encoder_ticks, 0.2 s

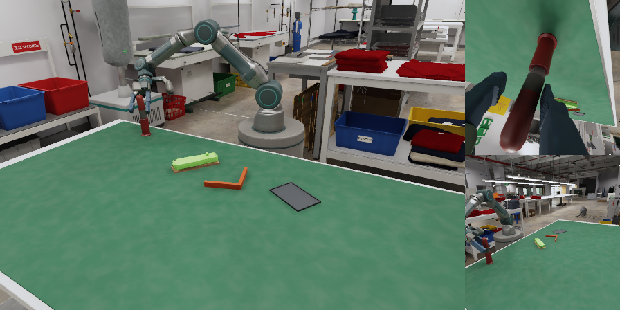R joints 71 40 81 43 81 -127, 378 -486 125, 54 45 -71, -65 76 -1, 62. Torso joints 14. Base. Camera 1442 656 588, -77 -48 -43, -52 86 -2
2850,2505,2973,2532,2965,604,62,14,0,0,2048

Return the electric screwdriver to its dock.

2875,2511,2950,2520,2993,600,62,14,0,0,2048
